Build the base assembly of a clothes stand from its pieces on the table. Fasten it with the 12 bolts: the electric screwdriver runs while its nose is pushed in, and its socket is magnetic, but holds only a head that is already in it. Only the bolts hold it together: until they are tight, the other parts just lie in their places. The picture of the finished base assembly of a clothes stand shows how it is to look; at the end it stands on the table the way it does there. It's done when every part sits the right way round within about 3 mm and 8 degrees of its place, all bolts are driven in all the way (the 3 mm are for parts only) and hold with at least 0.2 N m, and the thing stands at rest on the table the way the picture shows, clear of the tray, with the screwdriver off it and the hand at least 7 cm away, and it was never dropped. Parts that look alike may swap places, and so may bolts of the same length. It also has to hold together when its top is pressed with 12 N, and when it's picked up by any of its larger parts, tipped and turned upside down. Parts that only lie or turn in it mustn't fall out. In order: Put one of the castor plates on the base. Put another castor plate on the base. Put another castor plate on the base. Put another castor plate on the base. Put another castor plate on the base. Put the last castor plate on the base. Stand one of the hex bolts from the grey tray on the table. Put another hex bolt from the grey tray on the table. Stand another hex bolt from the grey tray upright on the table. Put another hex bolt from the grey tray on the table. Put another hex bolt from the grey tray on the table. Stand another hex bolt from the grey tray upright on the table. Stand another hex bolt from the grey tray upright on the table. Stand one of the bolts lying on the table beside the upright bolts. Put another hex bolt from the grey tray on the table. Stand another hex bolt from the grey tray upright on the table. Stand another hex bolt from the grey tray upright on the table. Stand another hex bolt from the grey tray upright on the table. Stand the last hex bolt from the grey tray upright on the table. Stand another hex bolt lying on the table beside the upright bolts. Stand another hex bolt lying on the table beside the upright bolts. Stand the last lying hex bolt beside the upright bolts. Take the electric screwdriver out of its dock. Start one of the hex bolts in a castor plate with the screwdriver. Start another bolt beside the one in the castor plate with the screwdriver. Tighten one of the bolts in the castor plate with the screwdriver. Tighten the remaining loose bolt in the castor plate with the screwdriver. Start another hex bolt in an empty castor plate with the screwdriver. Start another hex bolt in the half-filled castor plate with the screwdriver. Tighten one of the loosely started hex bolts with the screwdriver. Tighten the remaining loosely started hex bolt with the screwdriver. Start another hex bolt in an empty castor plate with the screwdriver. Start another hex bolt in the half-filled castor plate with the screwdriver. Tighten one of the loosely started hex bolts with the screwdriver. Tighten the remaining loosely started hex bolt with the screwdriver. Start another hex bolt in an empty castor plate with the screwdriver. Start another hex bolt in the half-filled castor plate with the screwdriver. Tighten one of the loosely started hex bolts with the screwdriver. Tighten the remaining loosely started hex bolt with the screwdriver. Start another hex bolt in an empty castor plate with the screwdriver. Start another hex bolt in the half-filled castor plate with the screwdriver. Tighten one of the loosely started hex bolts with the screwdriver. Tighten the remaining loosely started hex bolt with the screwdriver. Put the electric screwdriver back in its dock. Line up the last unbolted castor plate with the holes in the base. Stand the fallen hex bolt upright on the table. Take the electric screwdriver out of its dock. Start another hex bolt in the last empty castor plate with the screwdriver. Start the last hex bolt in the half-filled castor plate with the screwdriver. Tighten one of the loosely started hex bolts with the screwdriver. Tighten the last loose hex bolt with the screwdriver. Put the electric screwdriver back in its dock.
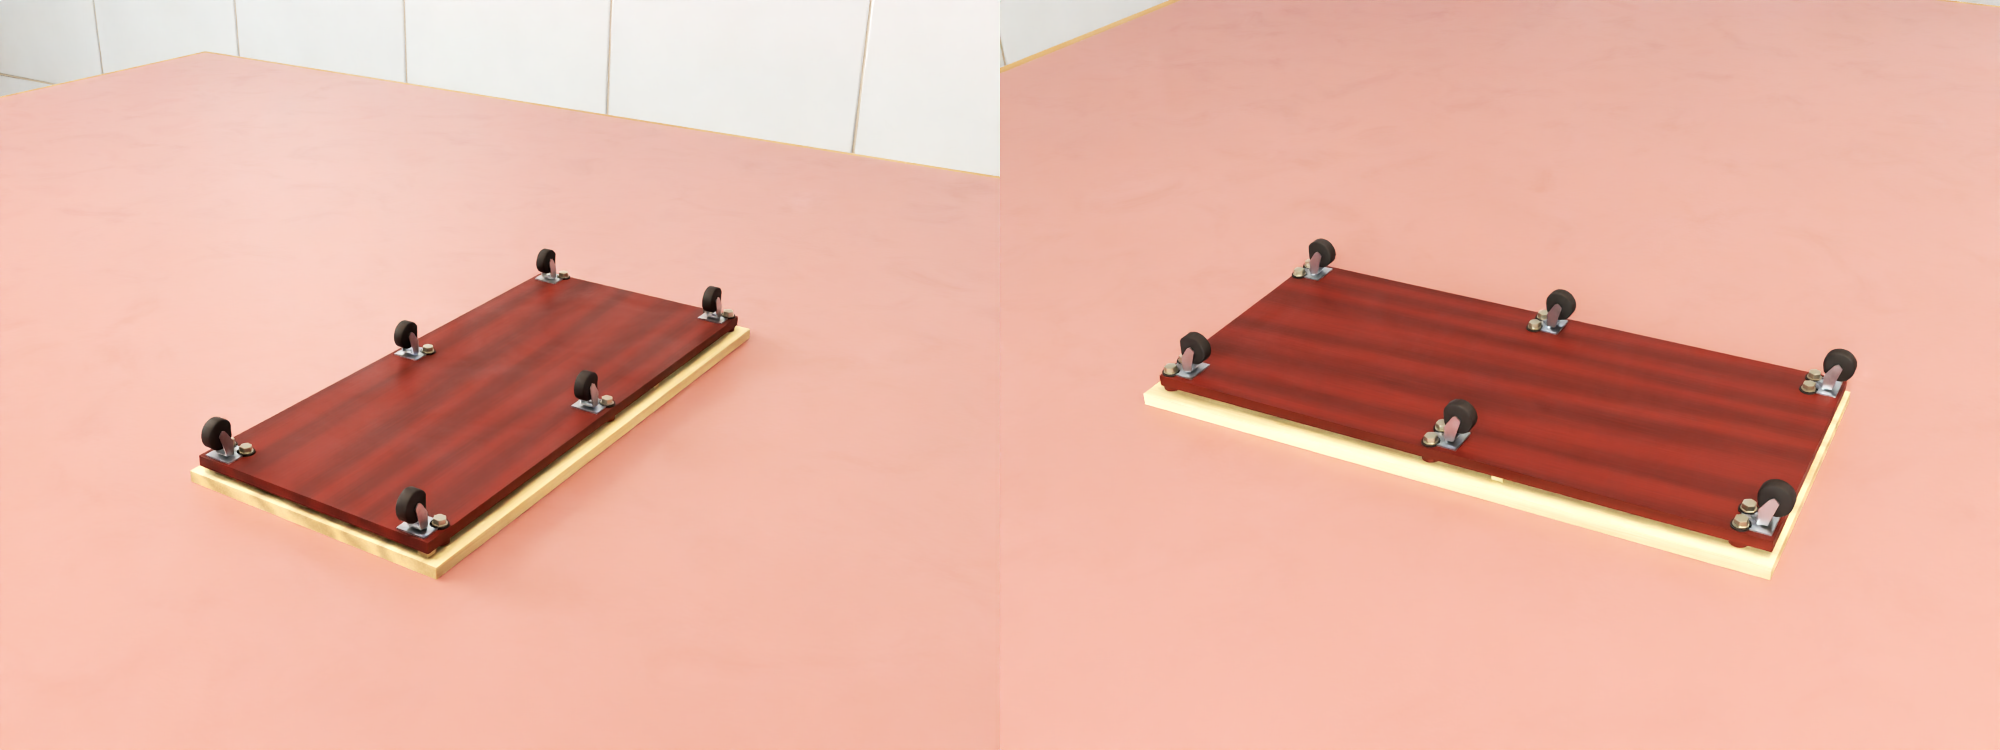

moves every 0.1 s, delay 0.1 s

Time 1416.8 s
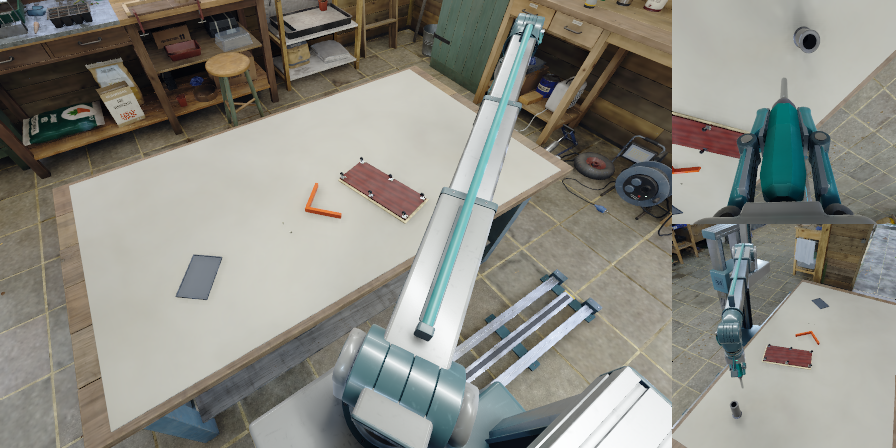C552 R634656501499600499594500466028e624601479

B499463500
B500456500
B500460500
B499474500
hold
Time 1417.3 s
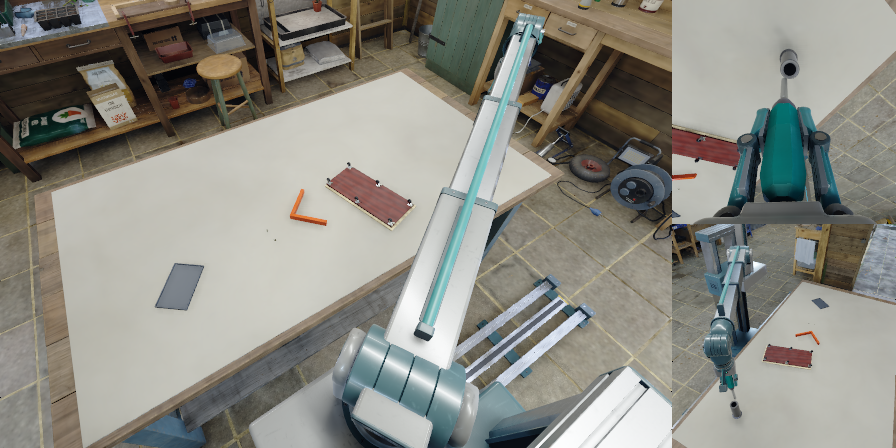C552 R634655501499600499594501466028e623600478

hold
R497497499
hold
hold
hold
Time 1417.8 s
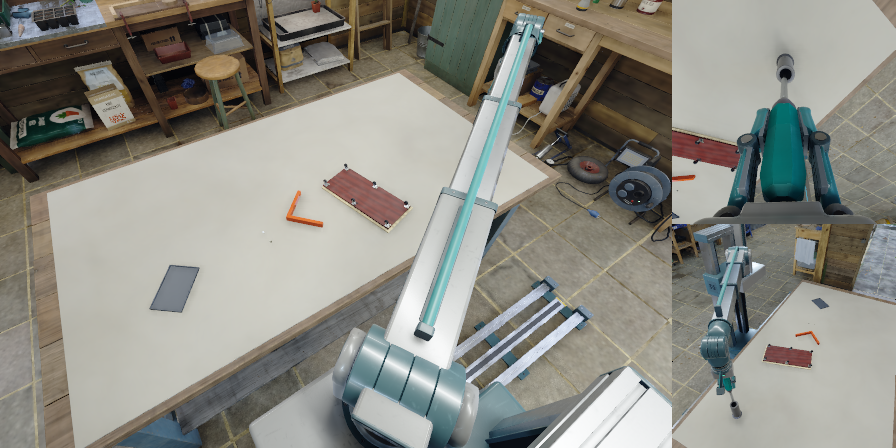C552 R633655500499600499594500466028e623600478

hold
hold
hold
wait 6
R500502500
R500508499
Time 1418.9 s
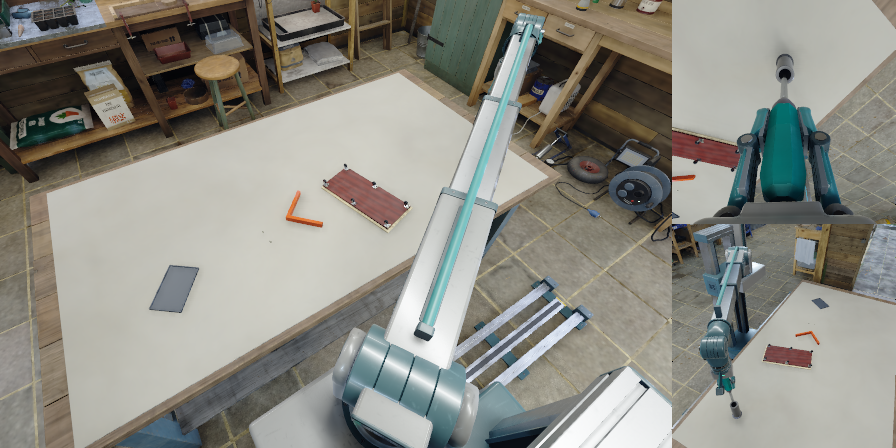C552 R633655500499600499594500466028e623600478

R500512499
R500510499
hold
hold
hold
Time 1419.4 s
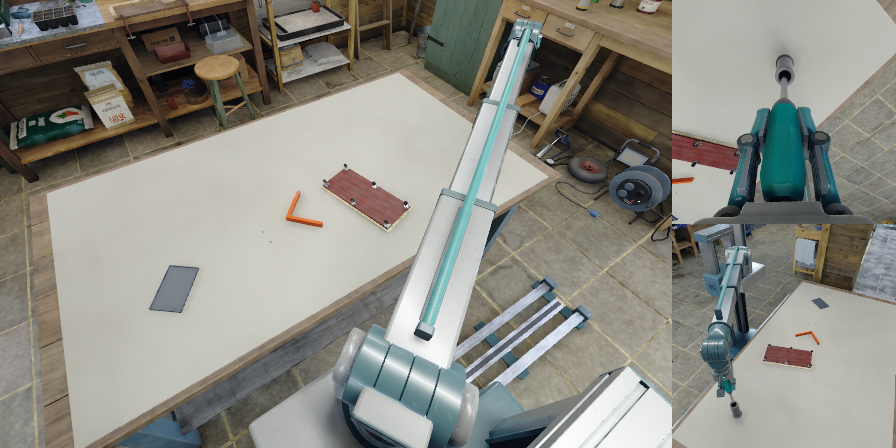C552 R633659500499600499594500466028e623604477

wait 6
R500501500
R500508499
R500517499
R500528499
R499535499
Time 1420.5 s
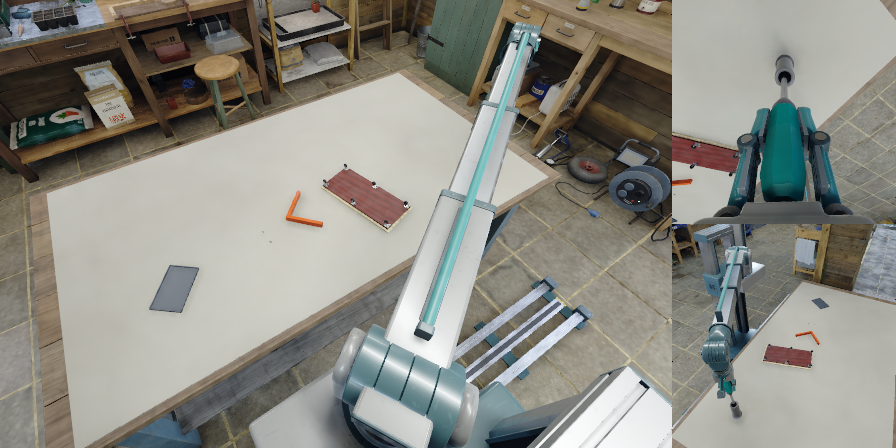C552 R633662499499600499594500466028e623606477

R499541500
R499544500
R499543500
R499541499
R499535500
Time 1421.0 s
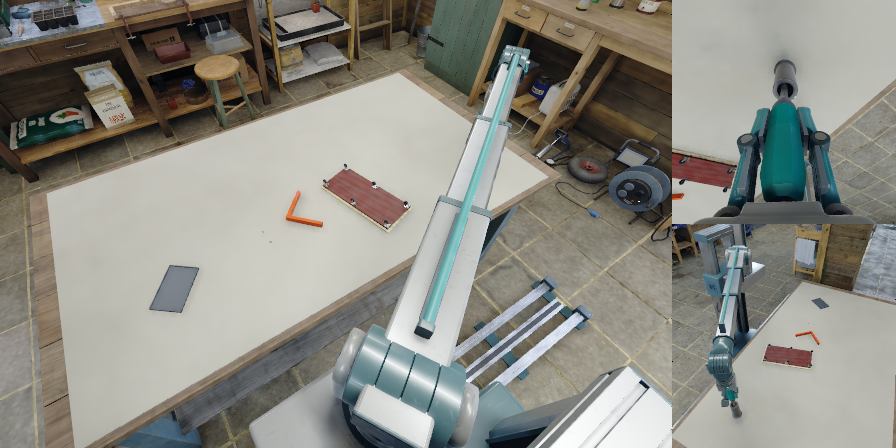C552 R633678499499600499594500466028e623620477

R499529500
R499521501
R500513500
R500507500
hold
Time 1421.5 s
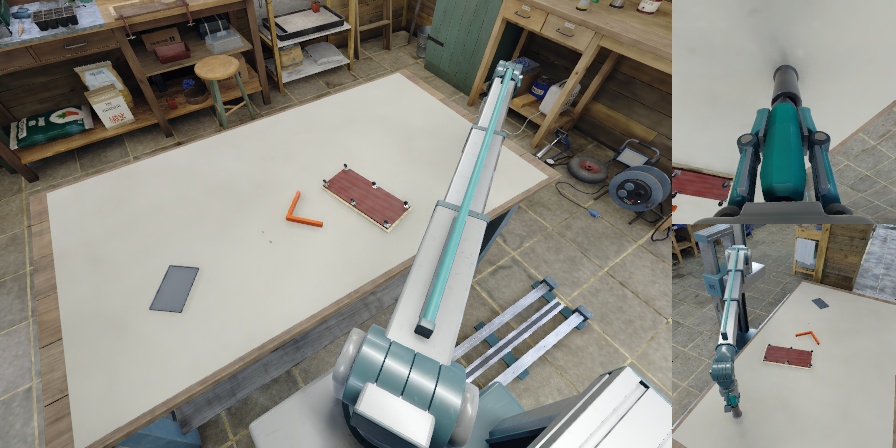C552 R632688499499600499594500466028e622630477

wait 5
R500503500
hold
R500504500
hold
R500505500
hold
R500500500
hold
hold
hold
hold
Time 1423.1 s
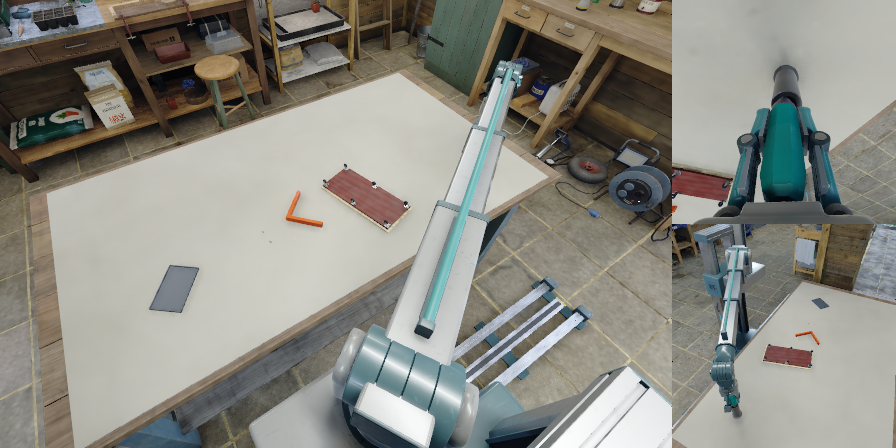C552 R632688499499600499594500466028e622630477

hold
R500501500500500500528
hold
R501500501
R501497501
R501493501
R500485499
R500476499
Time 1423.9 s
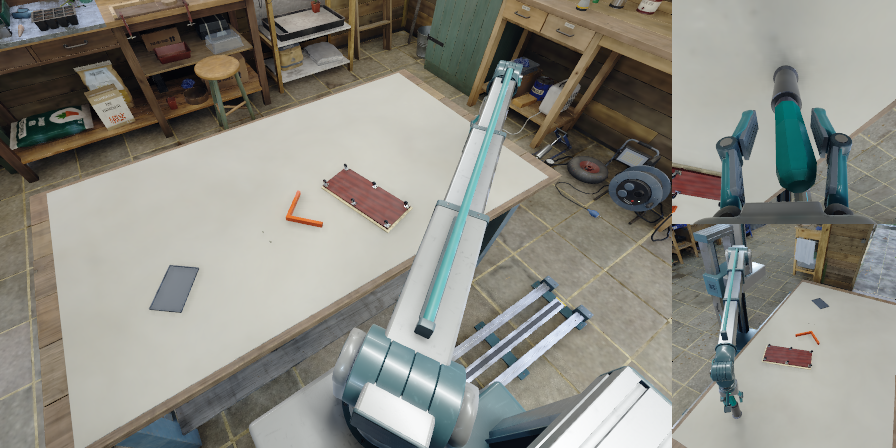C552 R633687500499600499594500466056e622629477

R500465499
R500457500
R500452500
R500452500
R500456500
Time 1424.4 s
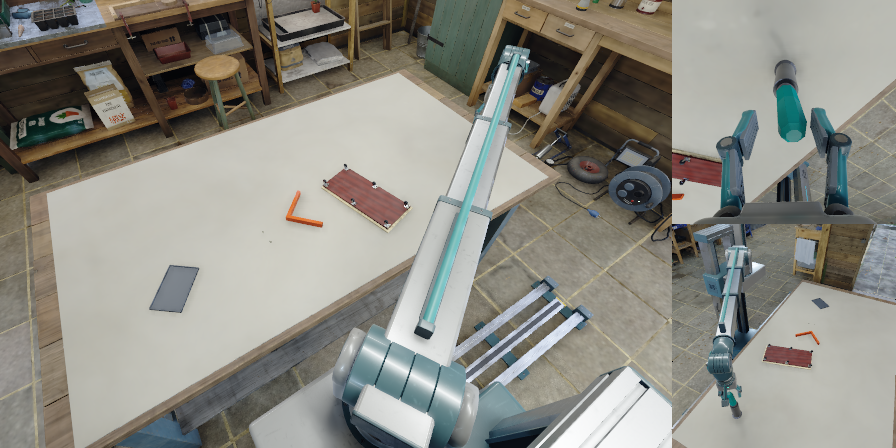C552 R633674500499600499594500466056e622618477

R500463500
R501474500
hold
hold
R500498500
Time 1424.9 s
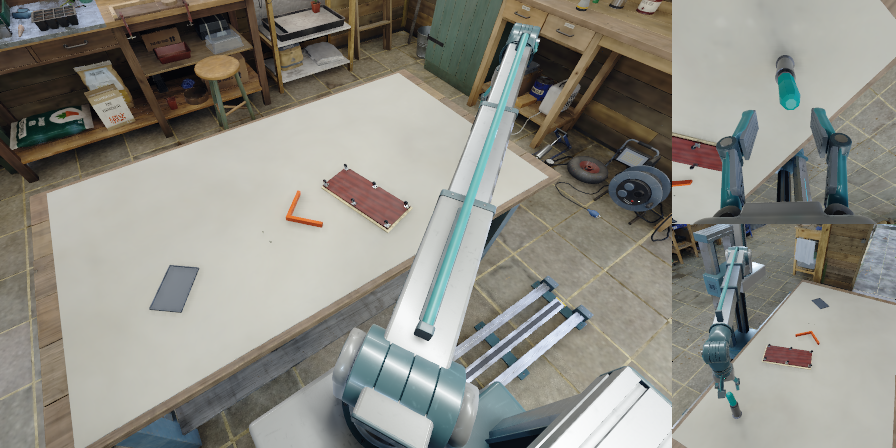C552 R633661500499600499594500466056e623606477

hold
hold
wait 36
R495502498500502500500
R485506495500505500500
R472512489500509500500
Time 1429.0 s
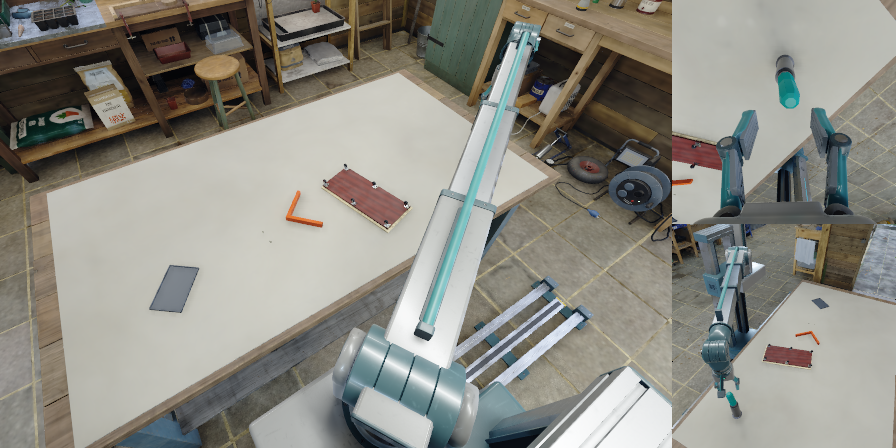C552 R633660499499600499594500465056e622605477

R459517483500514500500
R449521478500518500500
R442523474500522500500
R438523472500525500470
R437523471499528500500
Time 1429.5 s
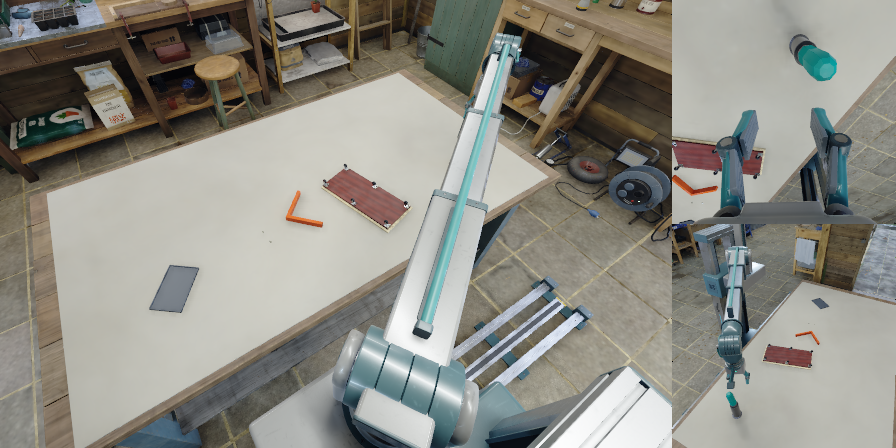C552 R617667493499600499586500449056e608611470

R437522472500529500500
R438522472500530500500
R439523473500531500500
R439524473500532500500
R439525473500533500500
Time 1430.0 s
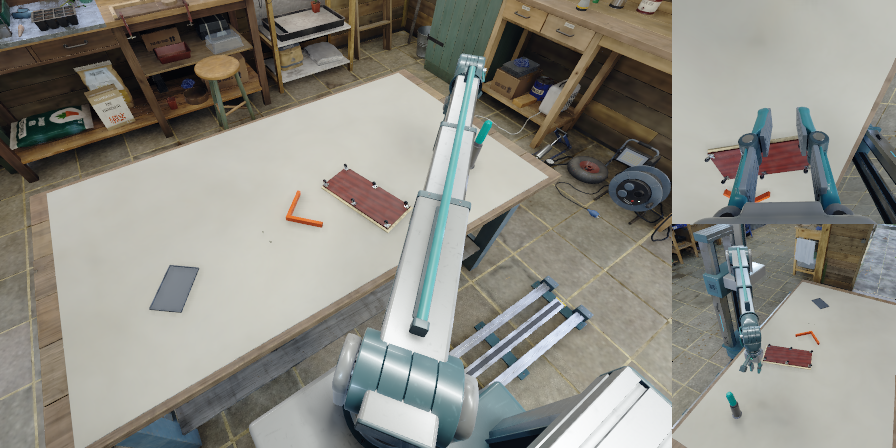C552 R593675482500600499559499420026e585619458

R437525472500534501500
R437525472500534501500
R435523472500534501500
R436523472500533500500
R437524472500533500500
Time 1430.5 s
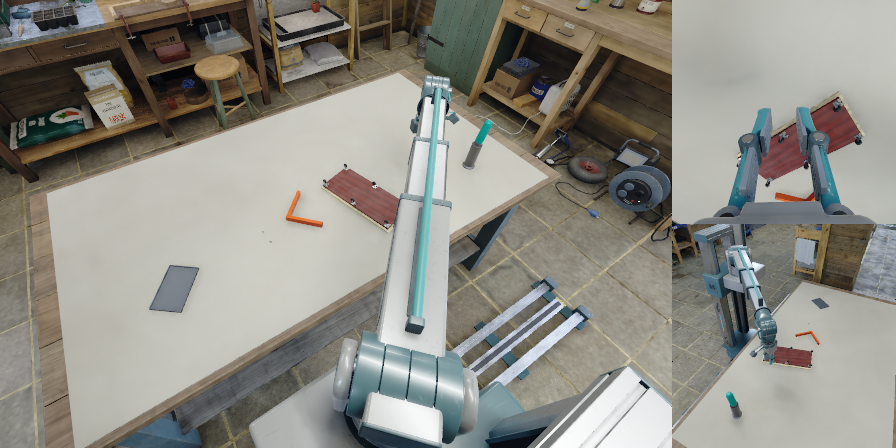C552 R568685471500600499518499402026e563628447

R437525472500532500500
R437526473500532500500
R437526473500531500500
R438526473499530501500
R440525475500527501500
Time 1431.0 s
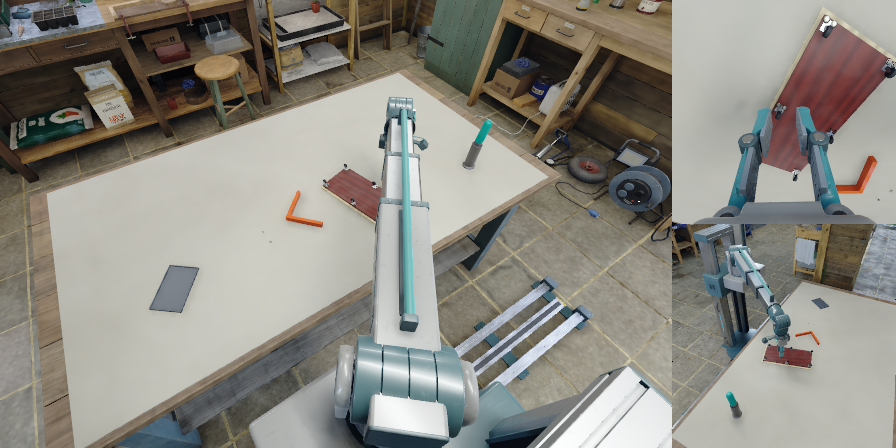C552 R544695460501600499474500403026e541636435

R442524476500525501500
R447522478500522500500
R452520480500518500500
R462519483500514500500
R473519487500509500500
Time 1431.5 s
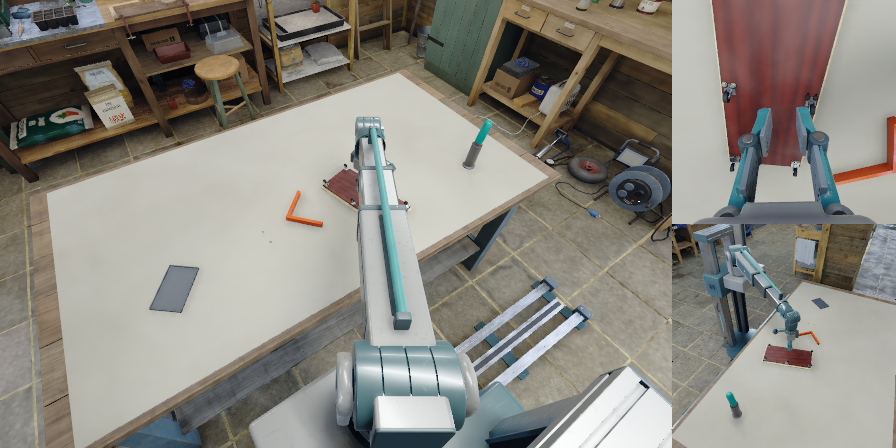C552 R522704451501600499444500417026e522644426

R484516491500506501500
hold
hold
hold
R500500500500500500500
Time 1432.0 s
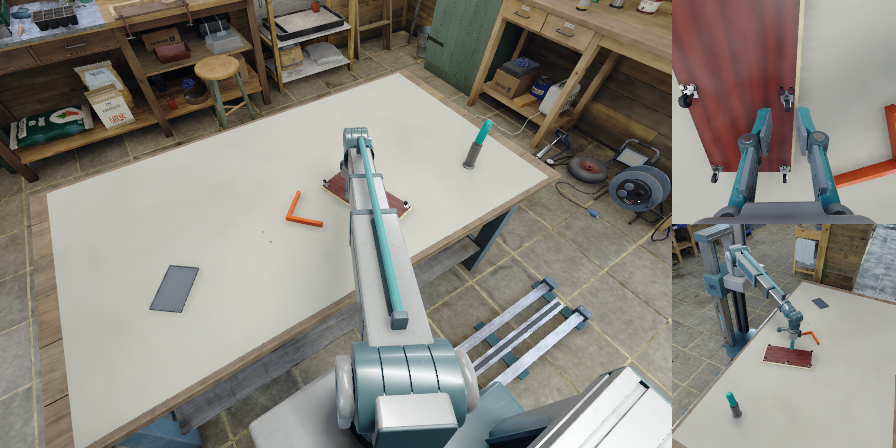C552 R514710447500600499437500423026e516649423

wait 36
R500501500500500500489
R500503500500499500500
R499507499500498500500
R499509499
R498511499501497500500
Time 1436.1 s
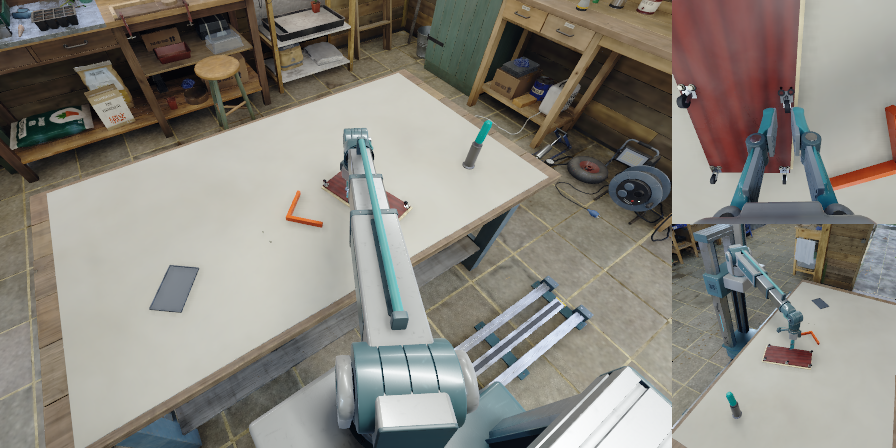C552 R514711447500600499437500422015e516649423

R498511499
R498511499501497500500
R499508499
hold
R500502500
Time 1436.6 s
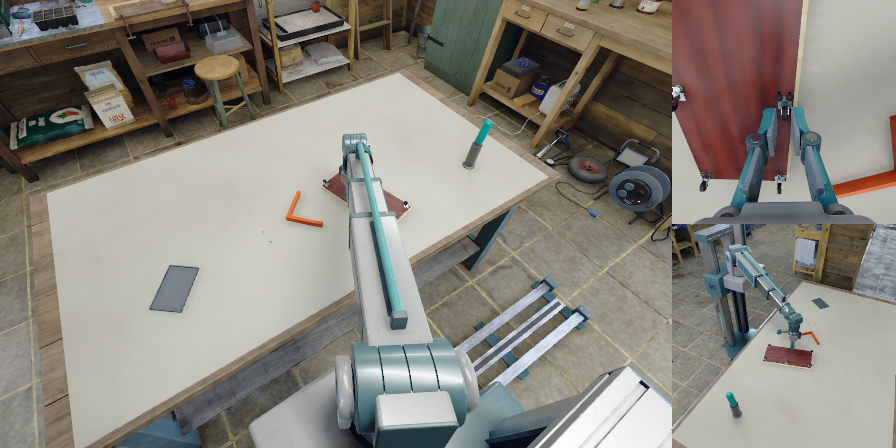C552 R514715447500600500440500420015e515653422

hold
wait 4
R500500500500500500485
hold
hold
hold
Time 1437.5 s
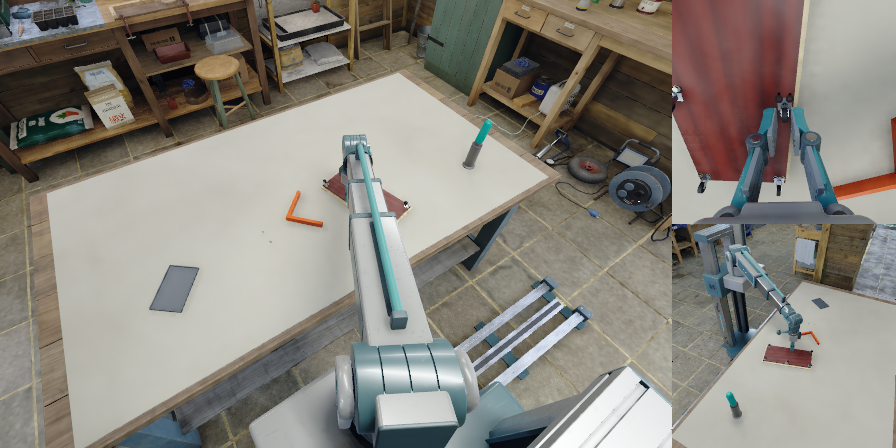C552 R514715447500600500440500420010e515653422

hold
hold
hold
R500498500
R499496500
